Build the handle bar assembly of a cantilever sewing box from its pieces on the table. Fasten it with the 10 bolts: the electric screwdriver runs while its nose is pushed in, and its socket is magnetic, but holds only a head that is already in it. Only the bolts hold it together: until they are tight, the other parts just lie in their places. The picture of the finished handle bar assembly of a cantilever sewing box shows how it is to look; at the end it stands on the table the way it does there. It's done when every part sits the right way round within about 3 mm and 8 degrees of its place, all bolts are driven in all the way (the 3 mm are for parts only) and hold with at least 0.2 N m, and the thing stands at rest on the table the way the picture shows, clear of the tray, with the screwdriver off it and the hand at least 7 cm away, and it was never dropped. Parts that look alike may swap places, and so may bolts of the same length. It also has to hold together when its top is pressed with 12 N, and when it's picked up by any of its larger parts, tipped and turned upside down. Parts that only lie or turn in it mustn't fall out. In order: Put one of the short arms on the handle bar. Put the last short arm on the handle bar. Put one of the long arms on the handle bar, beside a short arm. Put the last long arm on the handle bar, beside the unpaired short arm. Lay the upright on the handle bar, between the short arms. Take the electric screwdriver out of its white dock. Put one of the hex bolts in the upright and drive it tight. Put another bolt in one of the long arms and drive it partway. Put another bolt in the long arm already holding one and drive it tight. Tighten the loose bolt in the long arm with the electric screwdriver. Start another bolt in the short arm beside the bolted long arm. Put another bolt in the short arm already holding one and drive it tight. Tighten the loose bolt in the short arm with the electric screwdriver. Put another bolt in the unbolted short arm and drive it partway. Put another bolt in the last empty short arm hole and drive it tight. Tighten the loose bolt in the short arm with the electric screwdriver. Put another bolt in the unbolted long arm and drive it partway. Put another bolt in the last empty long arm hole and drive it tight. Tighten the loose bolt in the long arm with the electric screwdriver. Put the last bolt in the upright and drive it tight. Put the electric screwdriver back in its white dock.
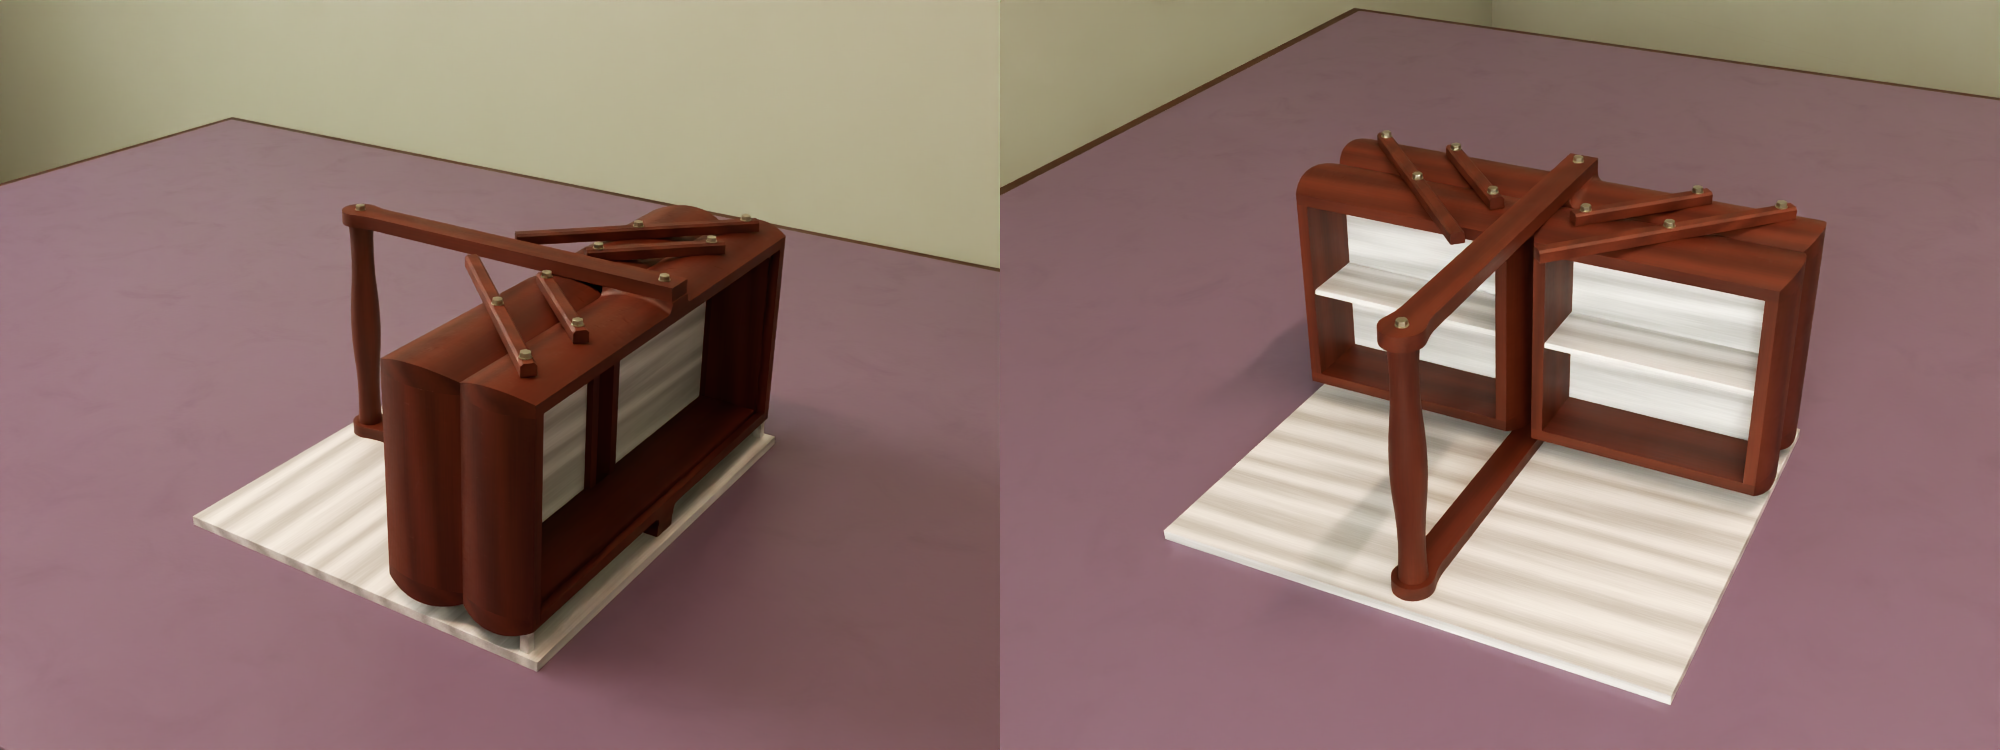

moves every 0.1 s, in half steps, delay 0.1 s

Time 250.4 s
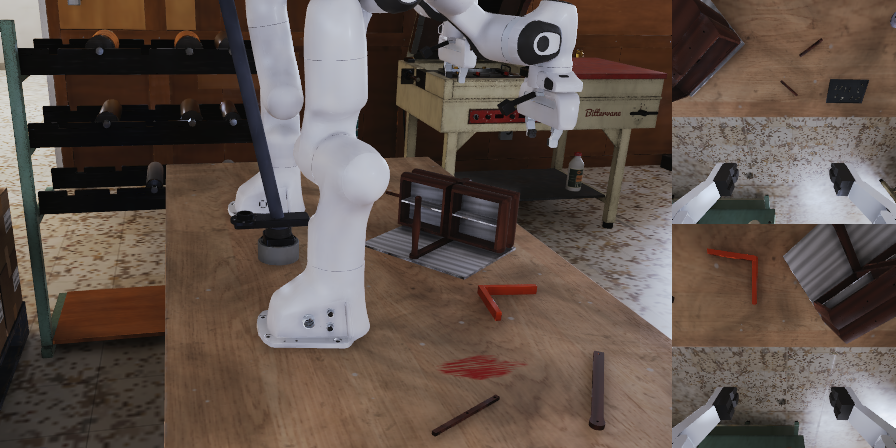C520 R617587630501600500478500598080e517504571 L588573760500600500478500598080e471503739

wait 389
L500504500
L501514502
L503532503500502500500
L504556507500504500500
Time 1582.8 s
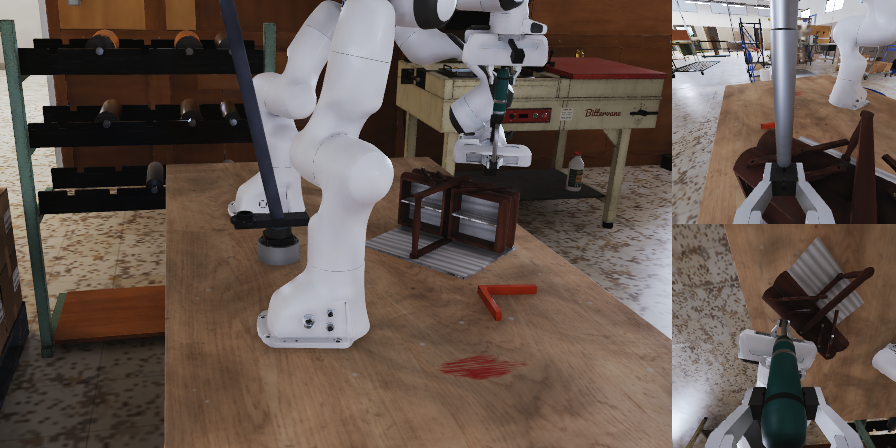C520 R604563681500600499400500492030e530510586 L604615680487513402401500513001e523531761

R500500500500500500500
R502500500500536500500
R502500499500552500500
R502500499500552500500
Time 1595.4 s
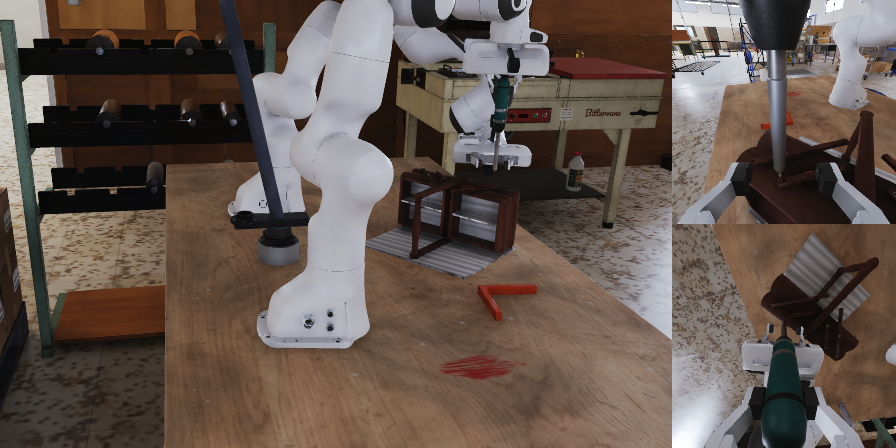C520 R604570679500600499400500504030e529510586 L604615680487513402401500513056e523531761

R500514492
R501504496
hold
hold
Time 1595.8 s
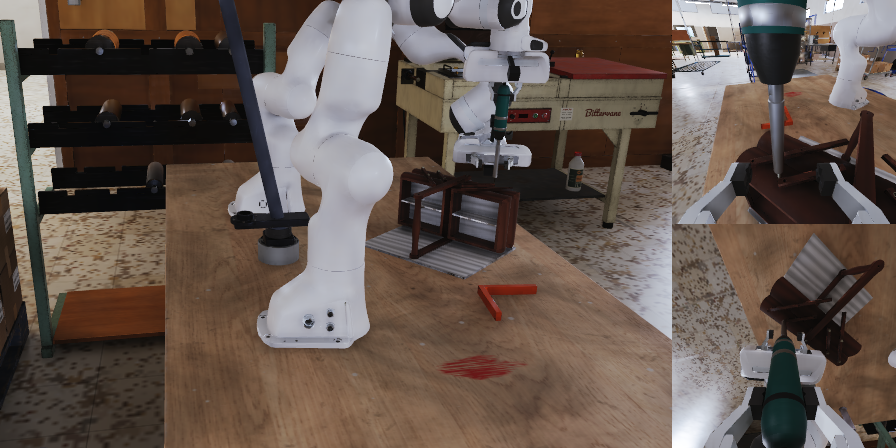C520 R604573677500600499400500504030e528509585 L604615680487513402401500513056e523531761

hold
Le500494485
hold
hold
hold
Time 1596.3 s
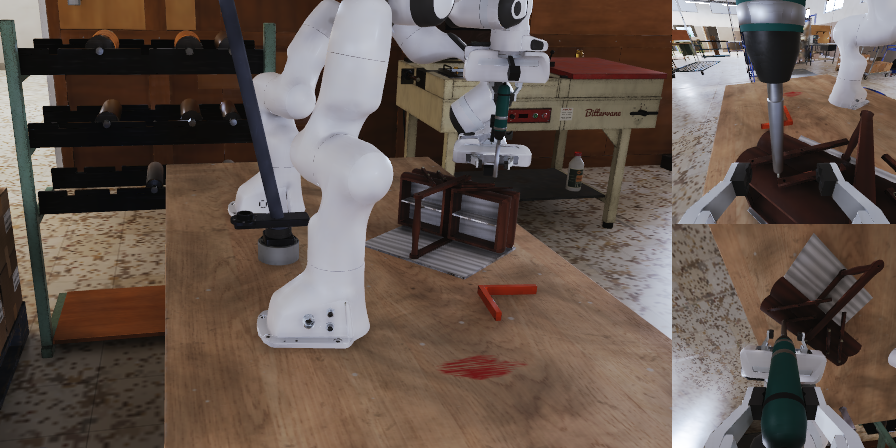C520 R604573677500600499400500504030e529509585 L604614680487513402401500513056e523530759

hold
hold
hold
hold
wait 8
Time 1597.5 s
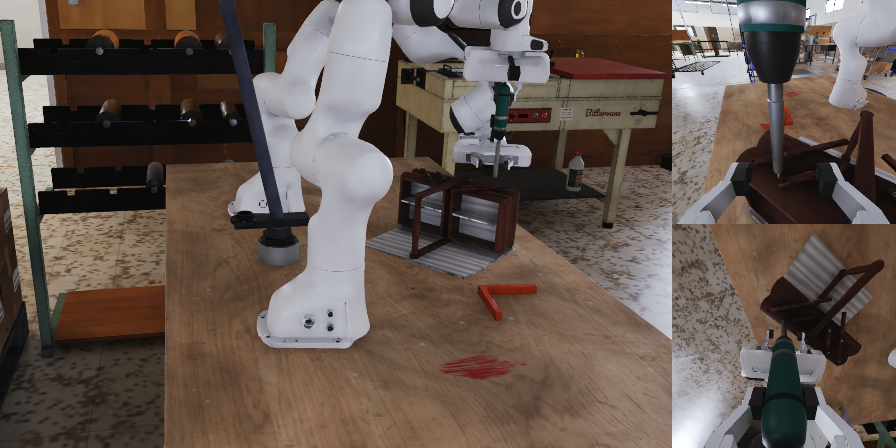C520 R604573677500600499400500504030e529509585 L604615680487513402401500513056e523531759

hold
hold
hold
hold
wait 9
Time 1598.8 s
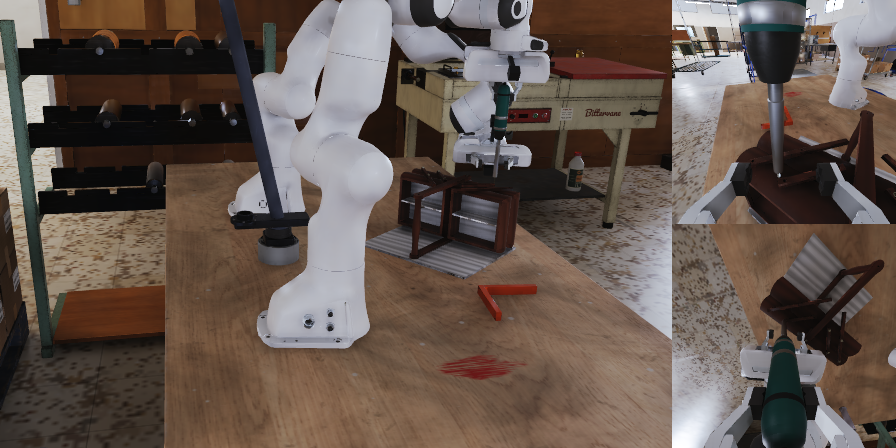C520 R604573677500600499400500504030e529509585 L604615680487513402401500513056e523531759

hold
hold
hold
hold
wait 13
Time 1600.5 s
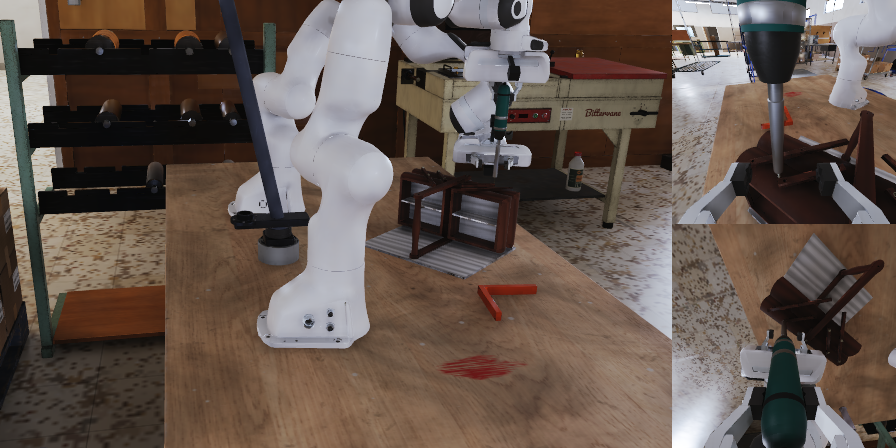C520 R604573677500600499400500504030e529509585 L604615680487513402401500513056e523531759

hold
hold
hold
hold
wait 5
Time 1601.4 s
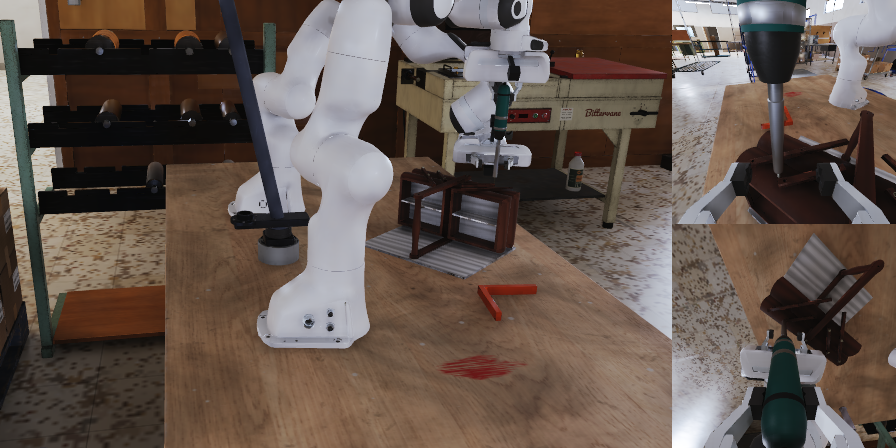C520 R604573677500600499400500504030e529509585 L604615680487513402401500513056e523531759

hold
hold
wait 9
R498500501
R493500502
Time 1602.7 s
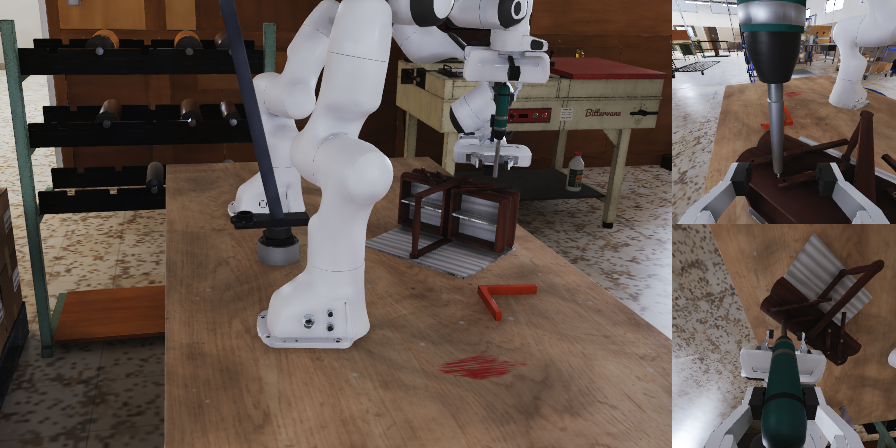C520 R604573677500600499400500504030e529509585 L604615680487513402401500513056e523531759

R491500504
R493500504
hold
R500502500
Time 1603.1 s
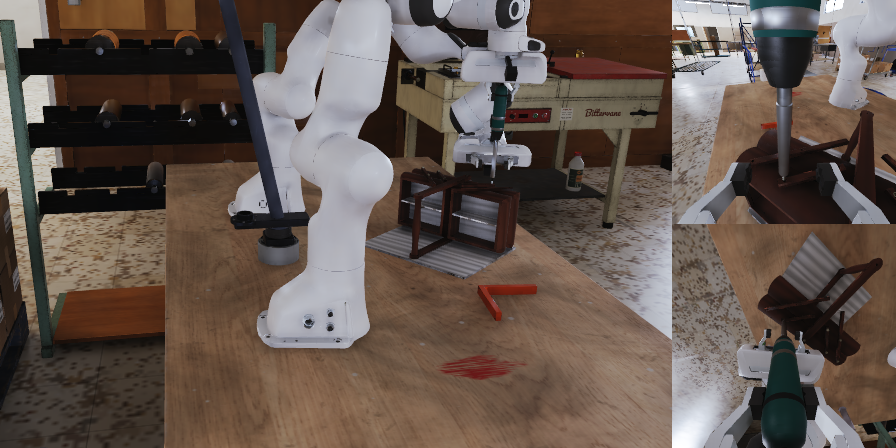C520 R603573678500600499400500504030e528509585 L604615680487513402401500513056e523531759

R500502500
R500504500
R500504500
hold
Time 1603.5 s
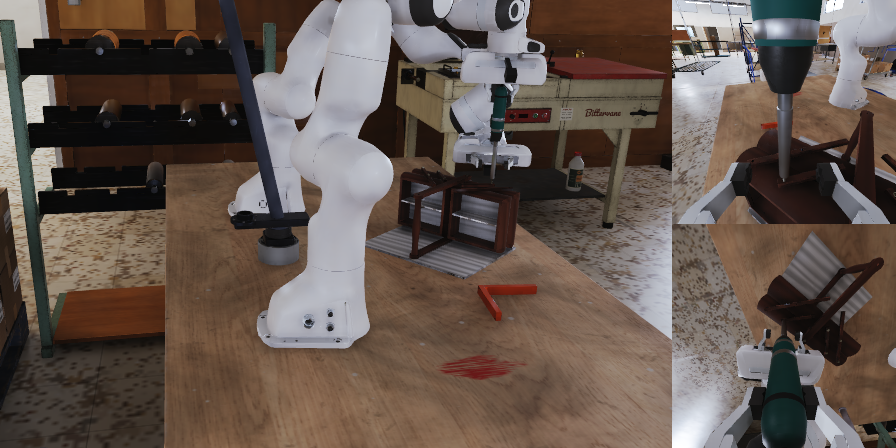C520 R603574678500600499400500504030e528509585 L604615680487513402401500513056e523531759

R500500500
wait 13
R502500500
hold
R502502499
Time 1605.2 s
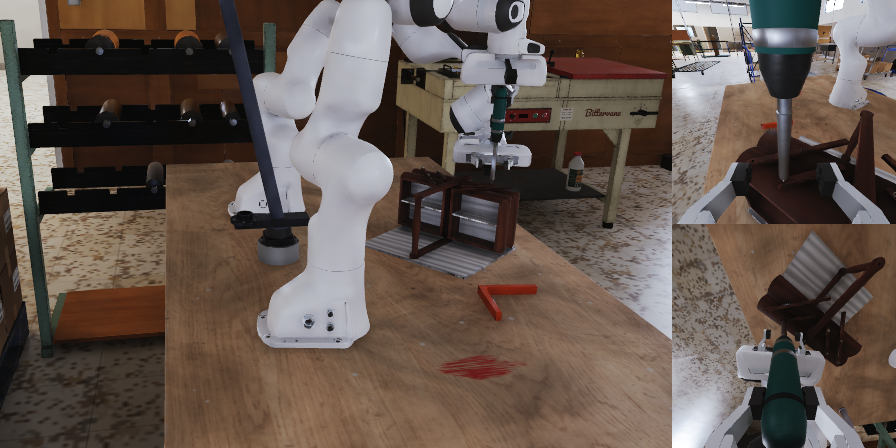C520 R603575678500600499400500504030e528509585 L604615680487513402401500513056e523531759

R500502500
R500502500
R500502500
R500502500
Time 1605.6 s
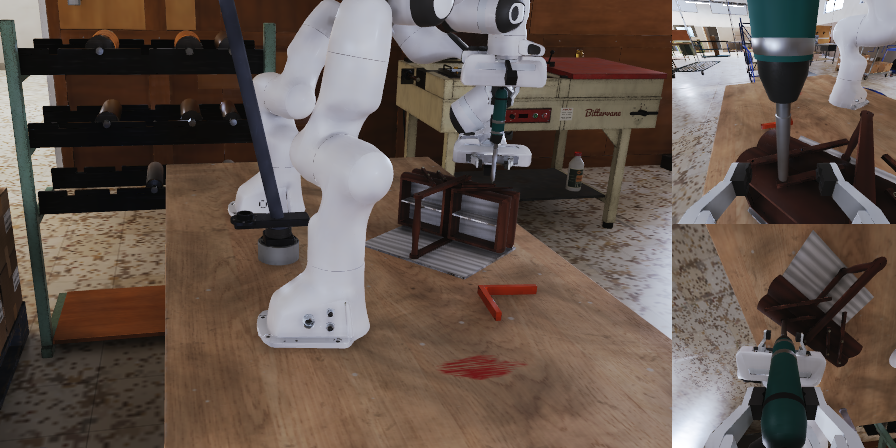C520 R603575678500600499400500504030e528509585 L604615680487513402401500513056e523531759

R500502500
R500502500
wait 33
R500500500
R500496500
R498494500
hold
hold
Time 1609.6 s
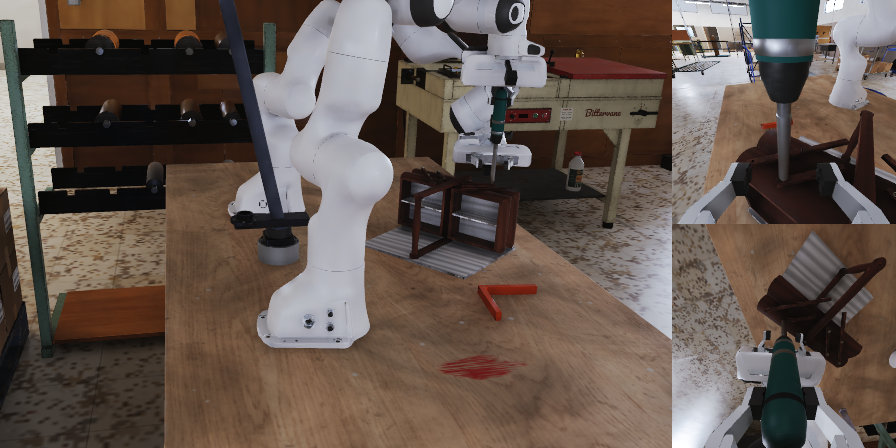C520 R603575678500600499400500504030e528509585 L604615680487513402401500513056e523531759

hold
R500498500
R500502500
hold
R500502500
R500502500
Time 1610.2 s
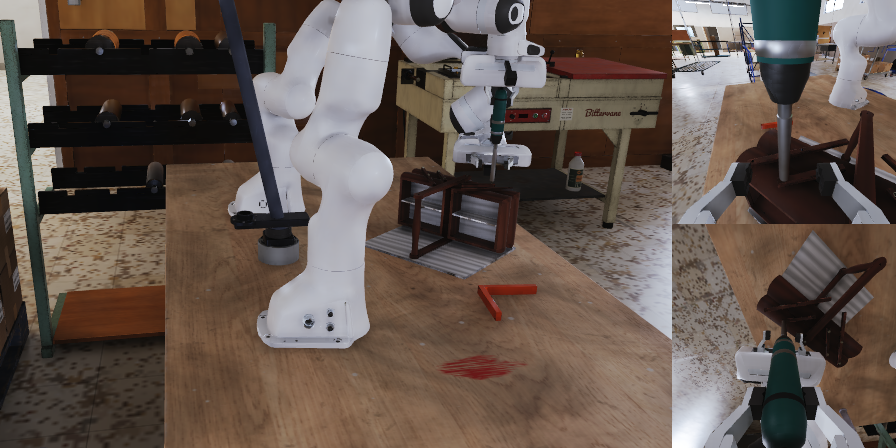C520 R603576678500600499400500504030e528509585 L604615680487513402401500513056e523531759

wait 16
R500498500
R500494500
hold
R501494502
hold
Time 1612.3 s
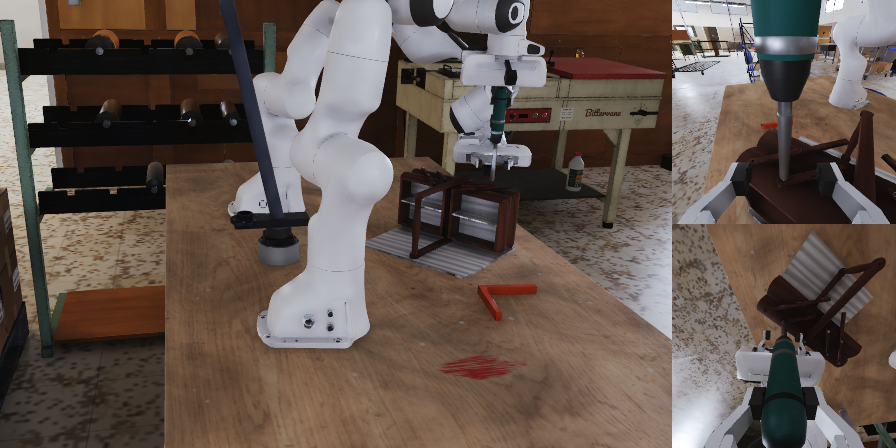C520 R603575678500600499400500504030e528509585 L604615680487513402401500513056e523531759

R500500502
R500502500
R500502500
R500502500
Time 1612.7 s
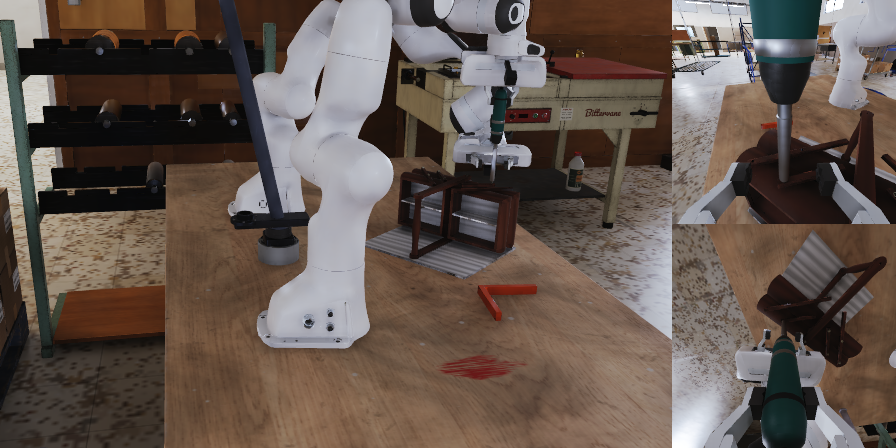C520 R603575678500600499400500504030e528509585 L604615680487513402401500513056e523531759

R500502500
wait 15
R500502500
R500504500
R500508500
R500510500
